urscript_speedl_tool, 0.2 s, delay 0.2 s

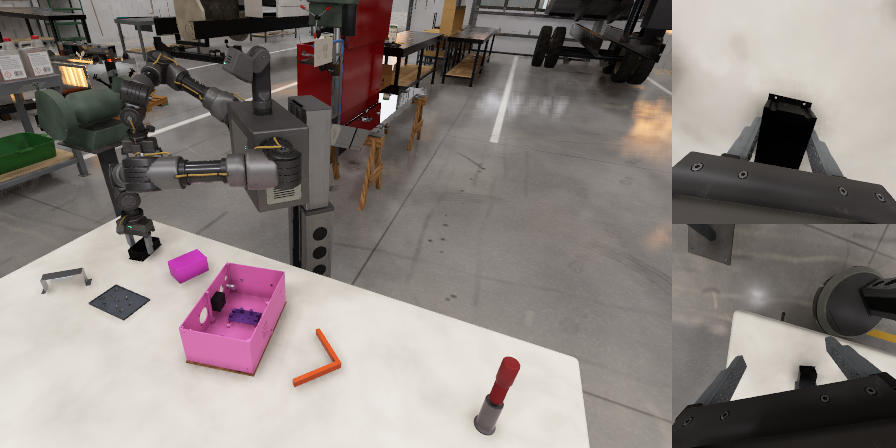R -711 615 1351, 0 100 0, 100 0 10, 110. L -665 814 1101, 0 100 -1, -98 0 21, 58. Base. Camera 838, 2 53 85, 100 -4 0

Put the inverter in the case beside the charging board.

speedl(in_tool([0.000, 0.000, 0.000, 0.00, 0.00, 0.00]), a=5) # right
rq_move(0) # right
speedl(in_tool([-0.006, -0.001, -0.024, 0.00, 0.00, 0.00]), a=5) # left
rq_move(150) # left
set_base([0.000, 0.000, 0.00])
